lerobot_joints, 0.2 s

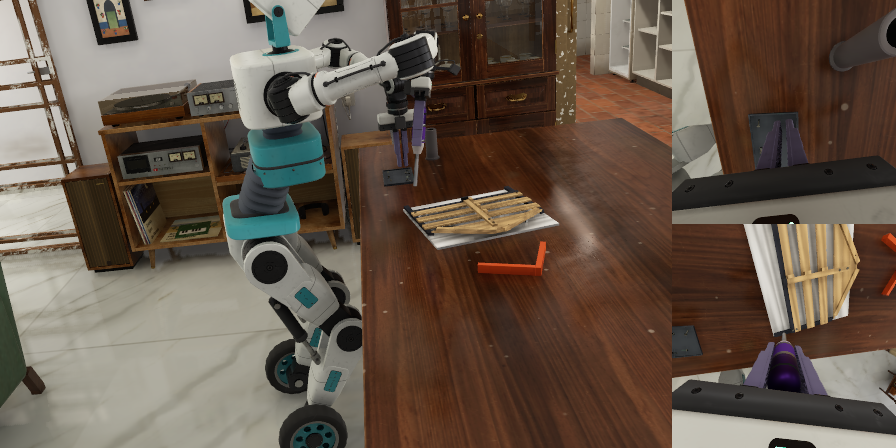R joints 107 32 -99 103 -67 102 92, 379 -166 191, -22 -19 -96, -34 -90 26, 35. L joints 93 41 -108 108 -93 74 -31, 428 172 33, 0 0 -100, 99 -14 0, 9. Torso joints 306. Base. Camera -128 -1794 663, 14 92 -37, 97 -20 -13
{"right_j1.pos": 107.2, "right_j2.pos": 32.4, "right_j3.pos": -98.9, "right_j4.pos": 102.9, "right_j5.pos": -67.3, "right_j6.pos": 102.0, "right_j7.pos": 91.6, "right_grip.pos": 28, "left_j1.pos": 93.0, "left_j2.pos": 40.6, "left_j3.pos": -108.4, "left_j4.pos": 107.5, "left_j5.pos": -92.9, "left_j6.pos": 73.6, "left_j7.pos": -31.0, "left_grip.pos": 7, "t1.pos": 306.0, "forward.pos": 0.0, "left.pos": 0.0, "turn_left.pos": 0.0}

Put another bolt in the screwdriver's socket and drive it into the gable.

{"right_j1.pos": 108.3, "right_j2.pos": 27.7, "right_j3.pos": -95.4, "right_j4.pos": 101.0, "right_j5.pos": -68.5, "right_j6.pos": 100.2, "right_j7.pos": 88.1, "right_grip.pos": 0, "left_j1.pos": 93.0, "left_j2.pos": 40.6, "left_j3.pos": -108.4, "left_j4.pos": 107.6, "left_j5.pos": -93.0, "left_j6.pos": 73.5, "left_j7.pos": -30.9, "left_grip.pos": 7, "t1.pos": 306.1, "forward.pos": 0.0, "left.pos": 0.0, "turn_left.pos": 0.0}
